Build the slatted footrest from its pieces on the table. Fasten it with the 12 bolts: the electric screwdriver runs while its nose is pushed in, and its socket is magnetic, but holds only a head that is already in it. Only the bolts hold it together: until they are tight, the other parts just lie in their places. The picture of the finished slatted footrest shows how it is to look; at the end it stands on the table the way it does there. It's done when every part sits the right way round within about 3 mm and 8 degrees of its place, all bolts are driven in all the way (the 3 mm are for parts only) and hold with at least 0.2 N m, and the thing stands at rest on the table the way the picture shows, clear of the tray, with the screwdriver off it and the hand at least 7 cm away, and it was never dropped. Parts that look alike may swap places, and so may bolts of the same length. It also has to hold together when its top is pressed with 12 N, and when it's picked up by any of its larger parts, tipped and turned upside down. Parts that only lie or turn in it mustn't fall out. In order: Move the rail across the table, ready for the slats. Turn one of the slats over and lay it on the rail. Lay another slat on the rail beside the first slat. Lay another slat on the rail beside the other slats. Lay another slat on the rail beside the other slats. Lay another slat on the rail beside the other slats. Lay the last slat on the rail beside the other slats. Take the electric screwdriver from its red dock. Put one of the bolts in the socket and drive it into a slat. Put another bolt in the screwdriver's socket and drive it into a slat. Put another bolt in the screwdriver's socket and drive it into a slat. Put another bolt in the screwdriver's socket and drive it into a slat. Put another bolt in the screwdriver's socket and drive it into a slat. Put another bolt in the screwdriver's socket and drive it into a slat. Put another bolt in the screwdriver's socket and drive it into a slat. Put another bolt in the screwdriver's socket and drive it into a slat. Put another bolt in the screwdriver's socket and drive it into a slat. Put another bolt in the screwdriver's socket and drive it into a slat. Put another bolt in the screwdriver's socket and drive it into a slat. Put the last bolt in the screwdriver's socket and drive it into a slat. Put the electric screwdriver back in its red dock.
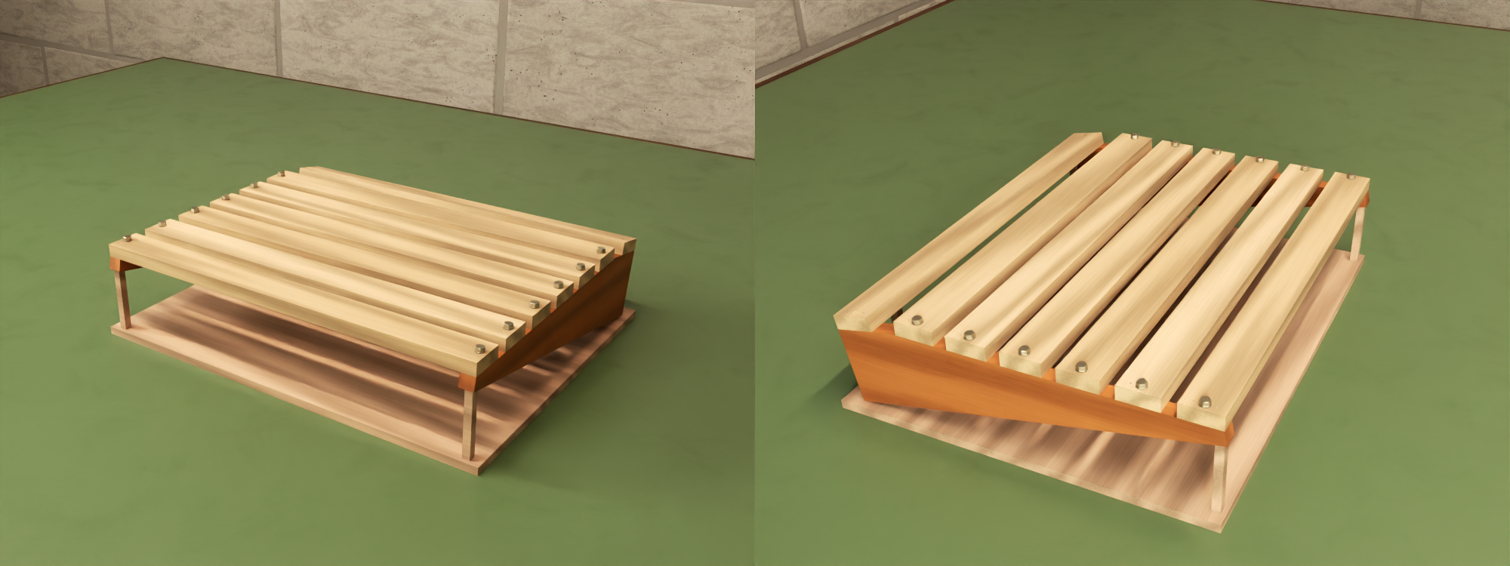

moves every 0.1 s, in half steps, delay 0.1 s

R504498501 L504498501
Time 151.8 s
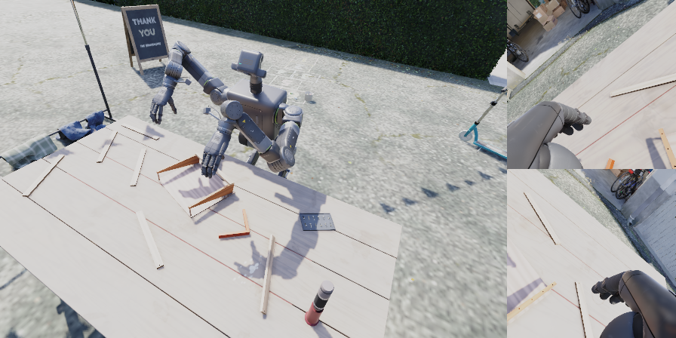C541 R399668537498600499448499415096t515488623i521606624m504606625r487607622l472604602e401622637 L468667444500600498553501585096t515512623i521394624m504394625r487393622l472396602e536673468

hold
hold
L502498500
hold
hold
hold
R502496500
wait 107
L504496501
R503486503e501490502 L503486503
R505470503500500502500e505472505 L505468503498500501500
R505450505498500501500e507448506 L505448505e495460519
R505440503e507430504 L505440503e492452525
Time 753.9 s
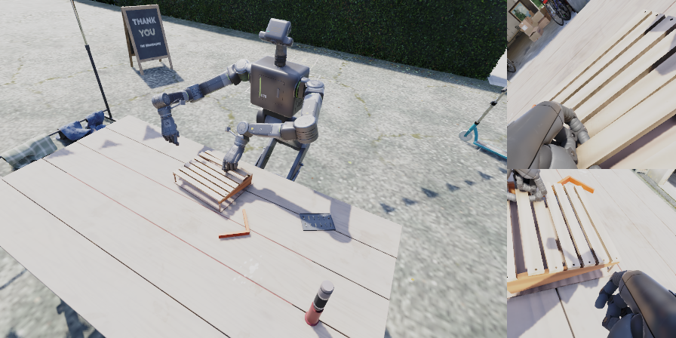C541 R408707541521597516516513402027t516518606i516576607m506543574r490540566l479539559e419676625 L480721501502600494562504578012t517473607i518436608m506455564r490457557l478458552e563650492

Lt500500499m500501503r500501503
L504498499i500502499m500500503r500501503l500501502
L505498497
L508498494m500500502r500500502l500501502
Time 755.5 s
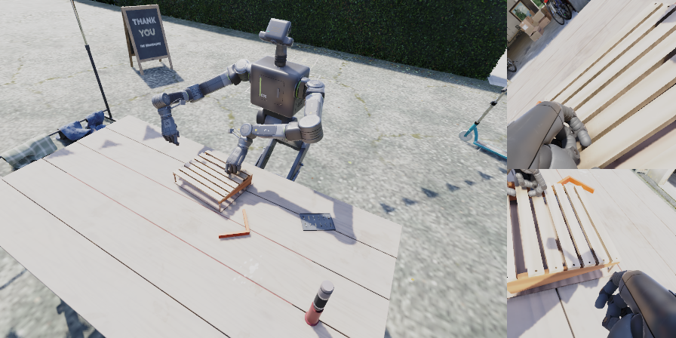C541 R408707541520597516516513402027t516518606i516576607m506543574r490540566l479539559e419676625 L484721496502600494562504579016t518476607i518433608m506457570r490459563l479461557e569648491

L510498494
L510498492
L510500492
L508498492t499500500
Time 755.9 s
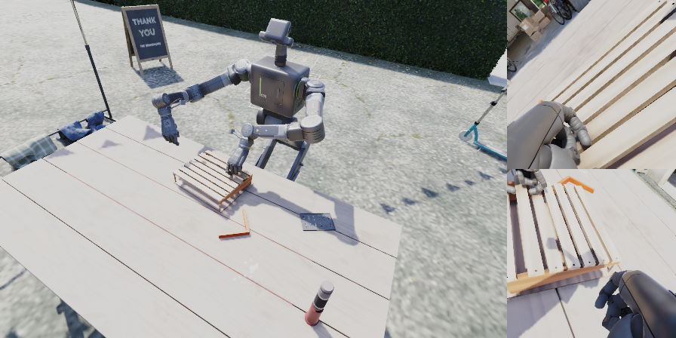C541 R408707541521597516516513402027t516518606i516576607m506543574r490540566l479539559e419676625 L485721495502600494562504578016t518476607i518433608m506457570r490459563l479461557e570648491

L509498490
L509498490
L509498490
L505498495
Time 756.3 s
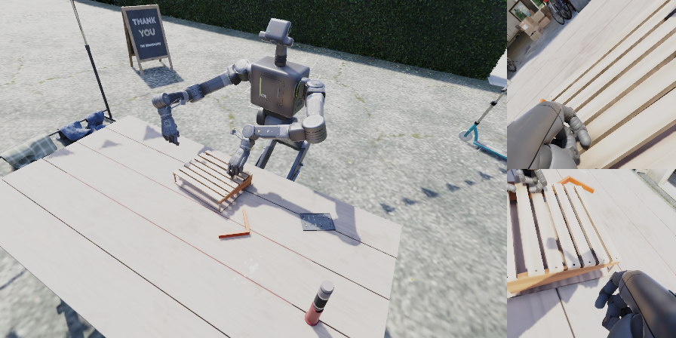C541 R408707541521597516516513402027t516518606i516576607m506543574r490540566l479539559e419676625 L487721494502600494562504578017t518477607i518433608m506457570r490459563l479461557e572648491

L500498500
L499498506t498499500
L498498510
L495498511
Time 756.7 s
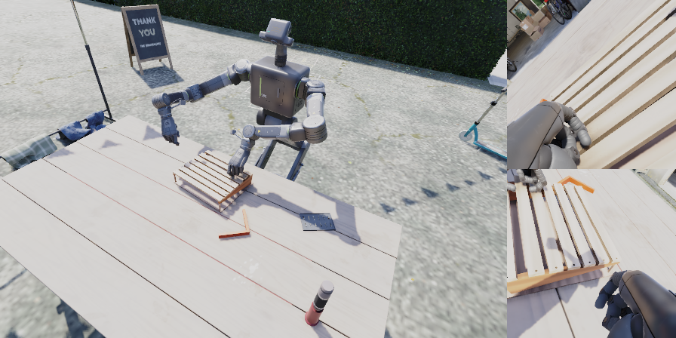C541 R408707541520597516516513402027t516518606i516576607m506543574r490540566l479539559e419676625 L487721494502600494562504579017t516477607i518433608m506457570r490459563l479461557e572648491

L495498513500502500500
L495498511t501500500
L495498511t501499500i500499500m500500501r500500501l500500501
L496498509m500500503r500500502l500500502
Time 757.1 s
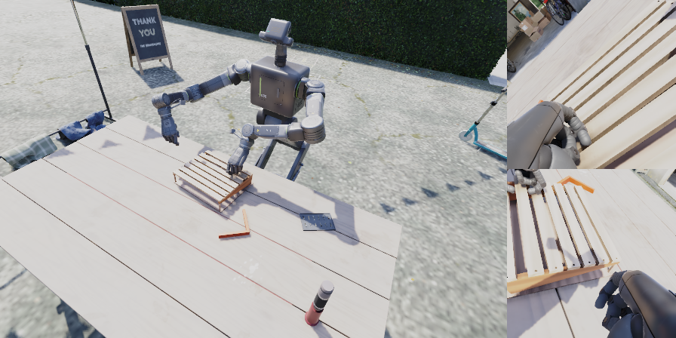C541 R408707541520597516516513402027t516518606i516576607m506543574r490540566l479539559e419676625 L485721496502600494562504578016t516476607i518433608m506457570r490459563l479461557e570649491

L496498507
L496498507m500500503r500500502
L496498507e489494501
L499498506r500501501l500500501
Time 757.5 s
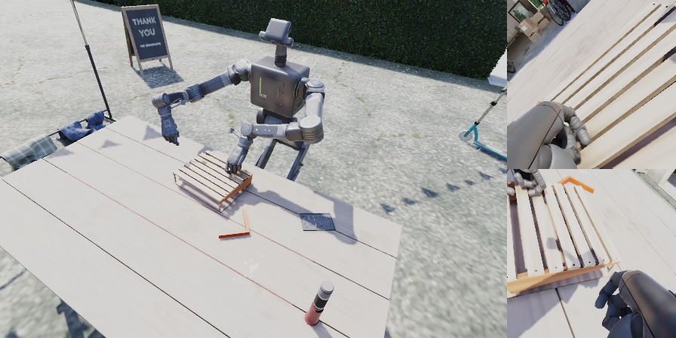C541 R408707541520597516516513402027t516518606i516576607m506543574r490540566l479539559e419676625 L484721498502600494563504578016t517475607i518432608m506457573r490459565l478461559e569649491

hold
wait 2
L502496500
hold
hold
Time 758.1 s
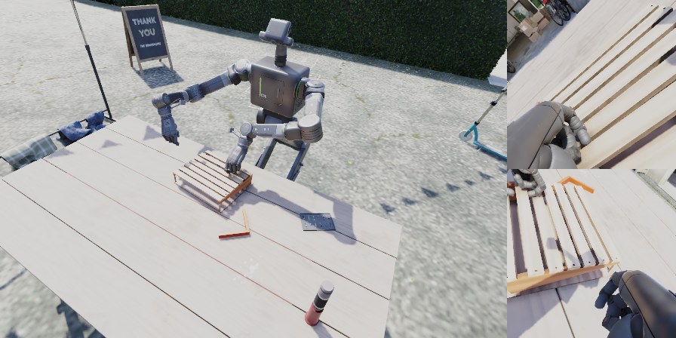C541 R408707541520597516516513402027t516518606i516576607m506543574r490540566l479539559e419676625 L483721498502600494562504578016t517475607i517432608m506457574r490460566l478461560e568648491

hold
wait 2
Lt500503499i499496499
hold
Li499496500
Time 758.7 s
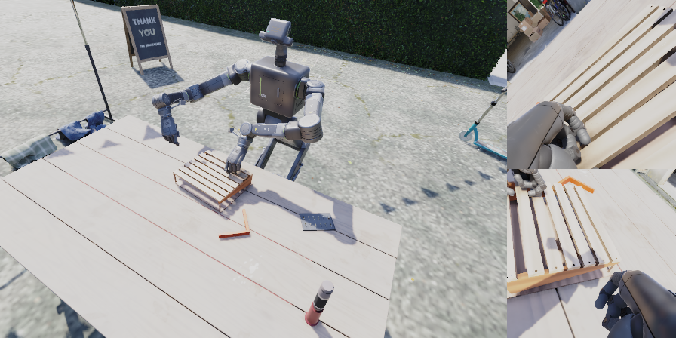C541 R408707541521597516516513402027t516518606i516576607m506543574r490540566l479539559e419676625 L483721498502600494562504578019t517477606i517429607m506457574r490460566l478461560e568648491

hold
hold
L502494500
L502488500
L504476499
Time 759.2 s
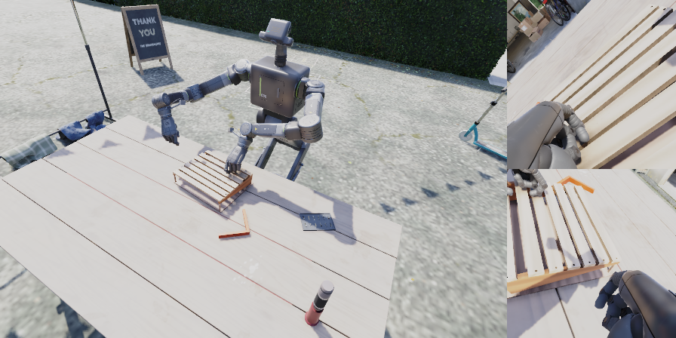C541 R408707541521597516516513402027t516518606i516576607m506543574r490540566l479539559e419676625 L483720498502600494562504578021t517478606i517428608m506457574r490460566l478461560e568648491

L514468493502502500500
L529462485506504501500
L548464473512506503500
L567468461516510502500e599474492
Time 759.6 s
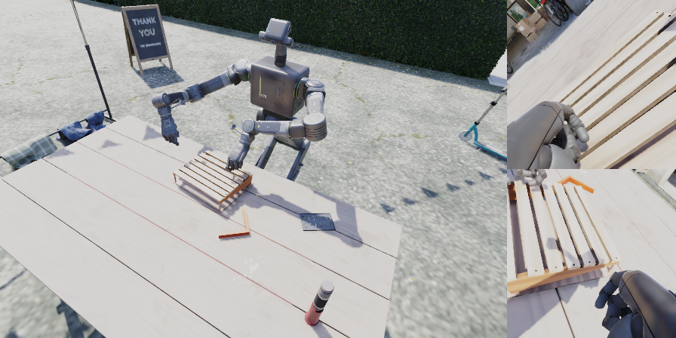C541 R408707541521597516516513402027t516518606i516576607m506543574r490540566l479539559e419676625 L487714496501600496564502577021t517478606i517428608m506457574r490460566l478461560e572645490

L583478451520512501500
L590482444522512501500
L595486443522514501500e620486516
L597484444522514501500
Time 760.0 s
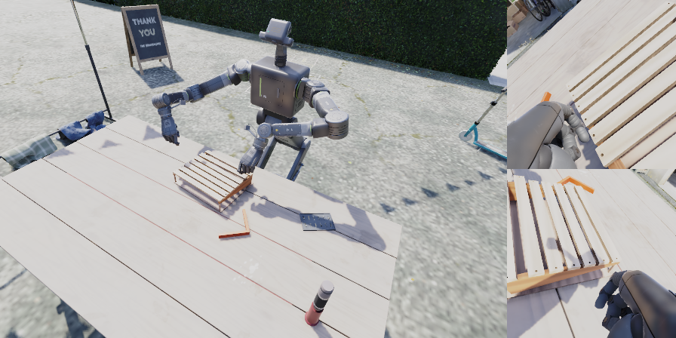C541 R408707541521597516516513402027t516518606i516576607m506543574r490540566l479539559e419676625 L503710487500600510570493571021t517478606i517427608m506457574r490460566l478461560e594641490

L591486449522514501500
L582484453520512503500
L565488463516510502500e554496522
L546492472510508500500
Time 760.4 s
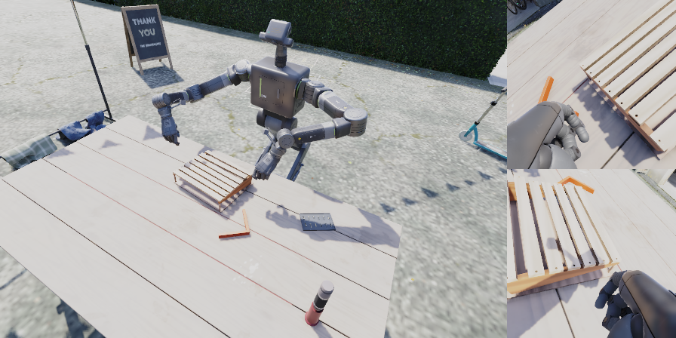C541 R409707541520597516516513402027t516518606i516576607m506543574r490540566l479539559e419677625 L521708477500597525576484562021t517478606i517427608m506457574r490460566l478461560e616640496

L527496484506506500500
L512500495
hold
hold
